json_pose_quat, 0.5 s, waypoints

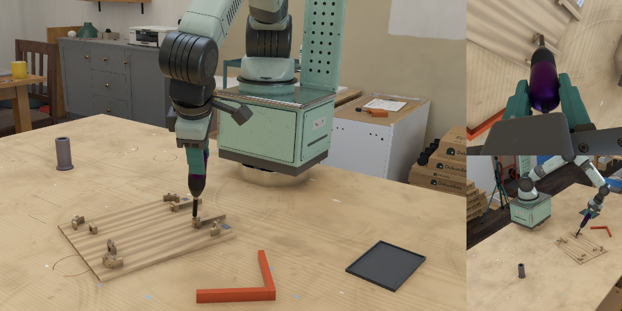R 439 88 187, -38 -22 -90, -80 -40 43, 34. Camera 1094 614 485, -78 -53 -33, -57 82 2
{"arm": {"position": [0.439, 0.088, 0.187], "rotation": [0.196, 0.831, -0.509, -0.108], "gripper": 0.034}}

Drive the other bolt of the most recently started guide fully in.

{"arm": {"position": [0.416, 0.066, 0.219], "rotation": [0.099, 0.847, -0.516, -0.082], "gripper": 0.000}}
